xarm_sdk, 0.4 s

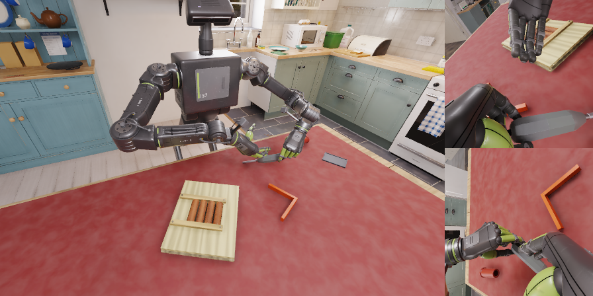R 377 94 221, -45 89 -11, 66 25 -71, 96, tips 16 -12 123, 21 102 125, 4 106 126, -13 107 121, -28 104 102. L 404 203 111, -19 -15 -97, -62 78 0, 15, tips 15 -26 124, 15 -68 125, 7 -45 63, -10 -43 56, -22 -42 51. Base. Camera 946 -368 681, -72 37 -58, 43 90 3
right.set_servo_cartesian([377.1, 94.0, 221.4, -98.5, -44.5, 33.0])
right.set_gripper_position(850)
right.move_thumb(15.5, -11.7, 122.7)
right.move_index(20.9, 101.9, 125.4)
right.move_middle(4.0, 106.5, 125.6)
right.move_ring(-12.8, 107.1, 121.3)
right.move_little(-28.4, 104.2, 102.4)
left.set_servo_cartesian([404.3, 202.7, 110.6, -179.9, -14.2, -141.7])
left.set_gripper_position(135)
left.move_thumb(14.7, -26.1, 124.1)
left.move_index(14.6, -68.1, 125.1)
left.move_middle(6.7, -44.7, 62.6)
left.move_ring(-9.9, -42.7, 55.9)
left.move_little(-21.5, -41.7, 50.8)
base.move(0.0, 0.0, 0.0)

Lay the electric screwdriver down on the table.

right.set_servo_cartesian([377.2, 94.0, 221.4, -98.6, -44.5, 33.0])
right.move_thumb(15.6, -11.8, 122.7)
right.move_index(21.1, 105.4, 124.3)
right.move_middle(4.0, 106.6, 125.5)
right.move_little(-28.3, 104.1, 102.4)
left.set_servo_cartesian([416.9, 213.3, 75.7, -179.9, -18.7, -141.7])
left.set_gripper_position(4)
left.move_thumb(17.4, -47.1, 118.1)
left.move_index(17.8, -47.9, 119.1)
left.move_middle(6.7, -44.7, 62.5)
left.move_ring(-10.4, -42.3, 56.3)
left.move_little(-21.0, -41.3, 51.2)
base.move(0.0, -0.2, 0.0)
